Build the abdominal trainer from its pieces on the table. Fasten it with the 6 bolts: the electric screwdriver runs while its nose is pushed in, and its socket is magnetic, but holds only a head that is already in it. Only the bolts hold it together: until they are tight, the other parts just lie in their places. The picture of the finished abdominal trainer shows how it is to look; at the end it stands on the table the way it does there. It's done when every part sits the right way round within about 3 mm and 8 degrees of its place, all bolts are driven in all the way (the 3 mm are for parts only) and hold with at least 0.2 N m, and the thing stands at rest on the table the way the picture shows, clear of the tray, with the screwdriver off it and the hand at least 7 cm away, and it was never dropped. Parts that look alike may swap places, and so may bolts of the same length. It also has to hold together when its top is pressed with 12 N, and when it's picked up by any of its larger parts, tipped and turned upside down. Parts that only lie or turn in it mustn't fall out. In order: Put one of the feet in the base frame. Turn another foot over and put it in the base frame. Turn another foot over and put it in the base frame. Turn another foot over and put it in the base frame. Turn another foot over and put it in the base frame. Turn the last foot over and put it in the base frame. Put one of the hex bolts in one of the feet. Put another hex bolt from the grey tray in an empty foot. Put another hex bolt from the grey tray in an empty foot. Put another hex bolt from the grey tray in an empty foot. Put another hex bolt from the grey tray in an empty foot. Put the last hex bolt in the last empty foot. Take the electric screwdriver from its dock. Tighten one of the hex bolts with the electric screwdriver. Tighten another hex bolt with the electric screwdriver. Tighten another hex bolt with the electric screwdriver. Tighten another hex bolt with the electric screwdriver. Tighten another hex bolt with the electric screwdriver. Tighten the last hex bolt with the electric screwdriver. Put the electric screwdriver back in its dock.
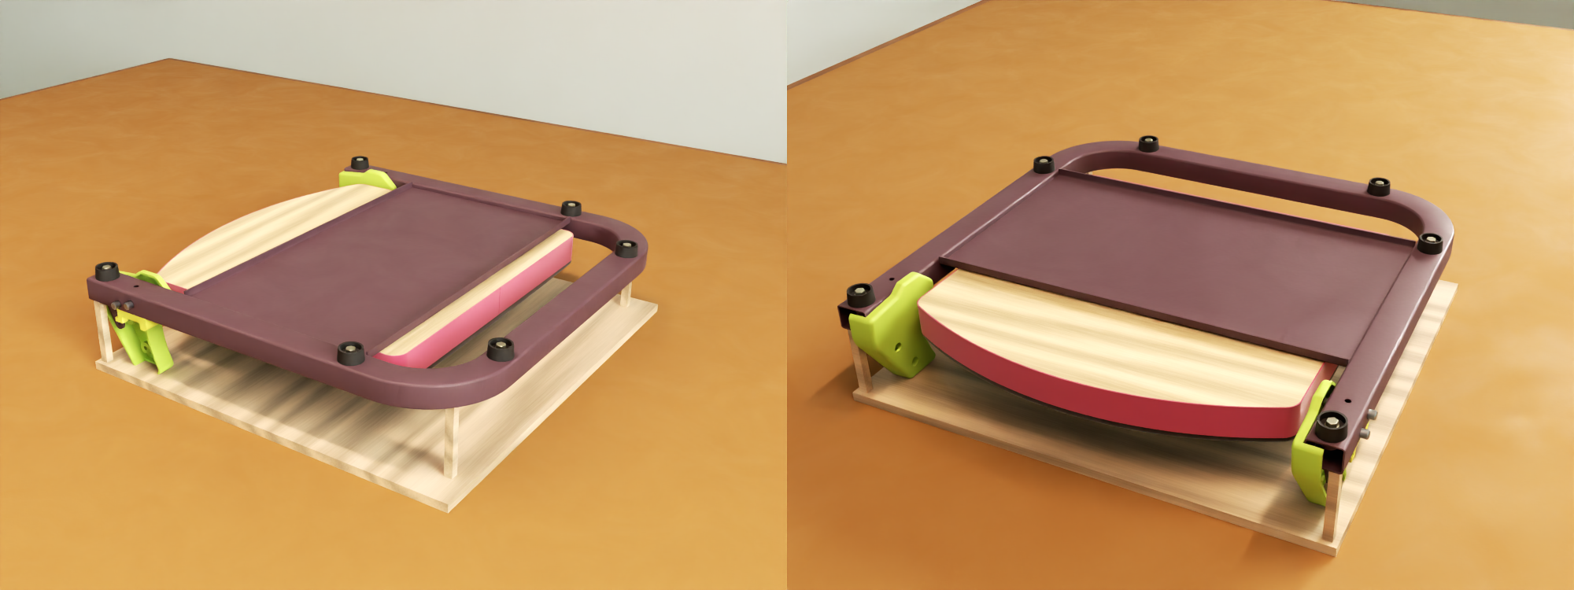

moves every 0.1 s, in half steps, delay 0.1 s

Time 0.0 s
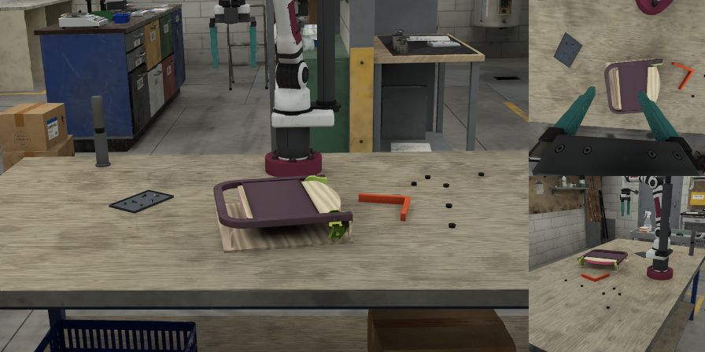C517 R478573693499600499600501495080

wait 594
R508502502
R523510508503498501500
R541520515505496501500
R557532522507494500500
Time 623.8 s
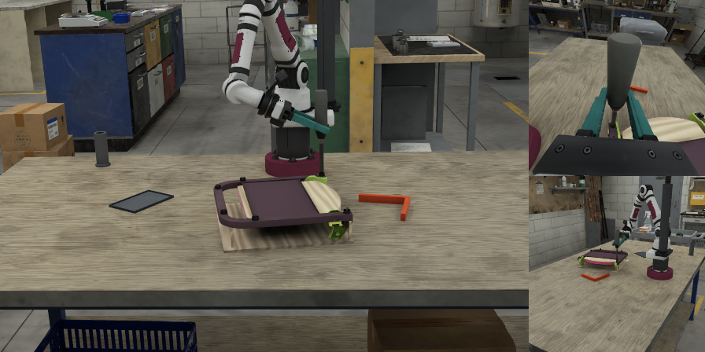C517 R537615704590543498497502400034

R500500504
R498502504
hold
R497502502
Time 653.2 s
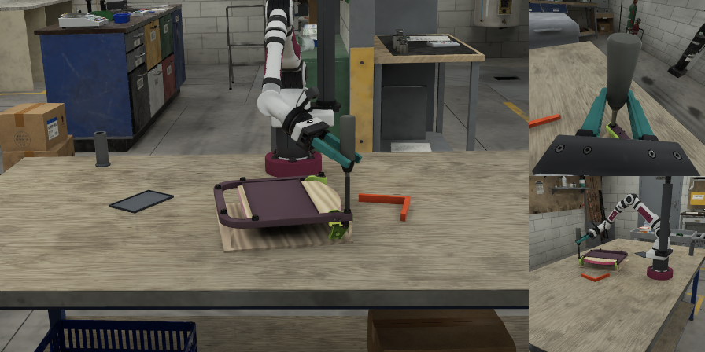C517 R546616629572543445439502421034

R500506500
hold
R502504499
hold
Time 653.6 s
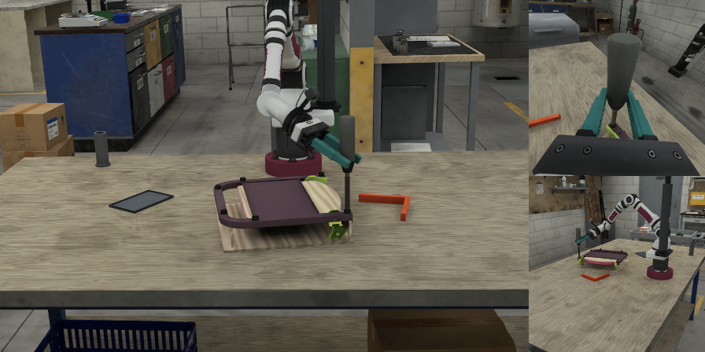C517 R546616629572542445439502421034

hold
R500504500
hold
hold
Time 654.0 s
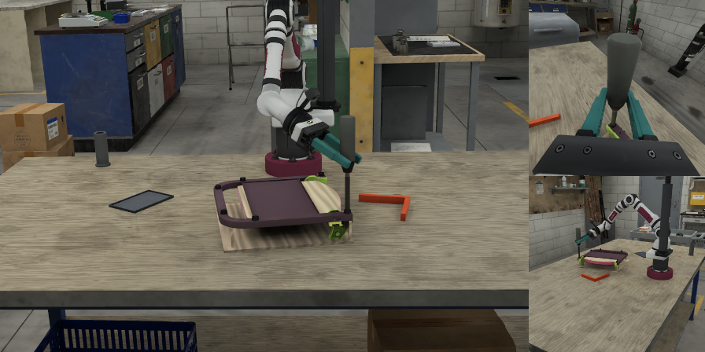C517 R546616629572542445439502421034

R502504499
hold
hold
hold
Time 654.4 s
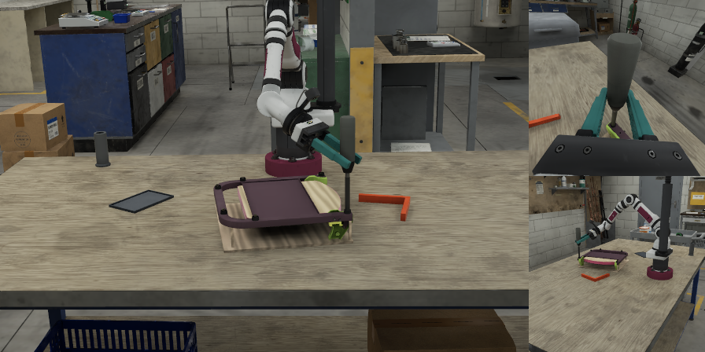C517 R546616629572543445439502421034

R500506500
hold
hold
R502504499
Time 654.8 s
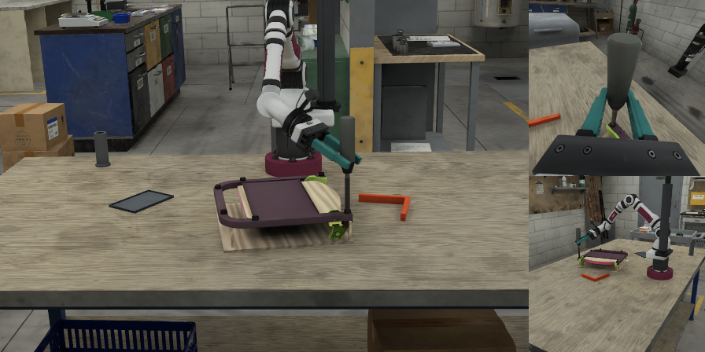C517 R546617629572542445439502421034

hold
R502506499
hold
hold
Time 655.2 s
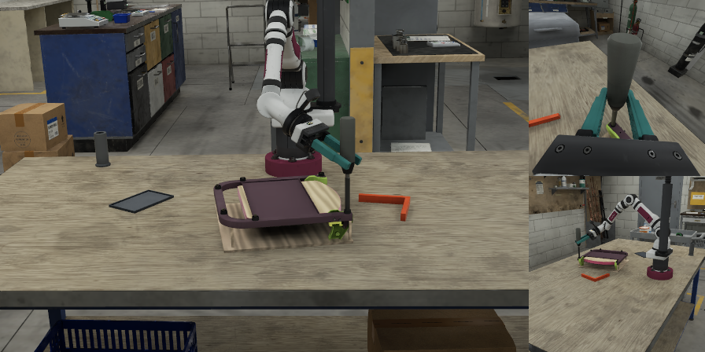C517 R546617629572543445439502421034

hold
hold
R500506500
hold
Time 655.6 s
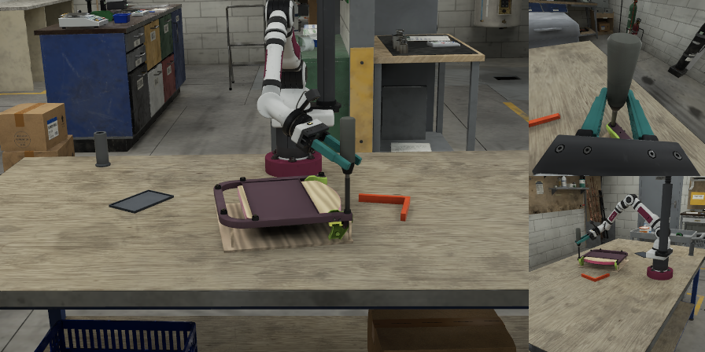C517 R546617629572543445439502421034

hold
hold
R502506499
hold
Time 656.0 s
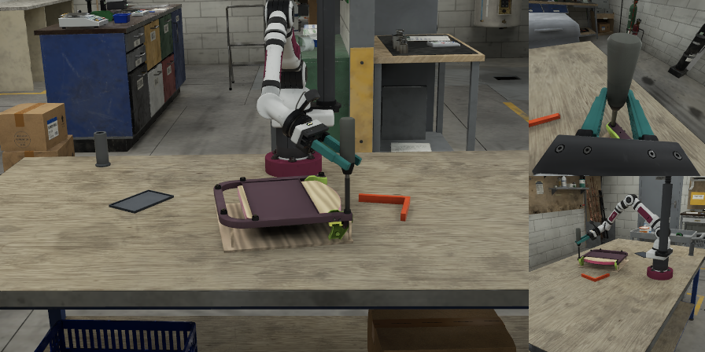C517 R546617629572542445439502421034

hold
hold
hold
hold
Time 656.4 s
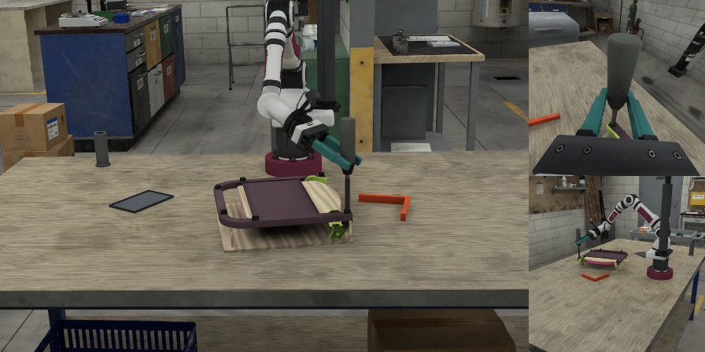C517 R547617629572543445439501421034

hold
hold
R500506500
hold
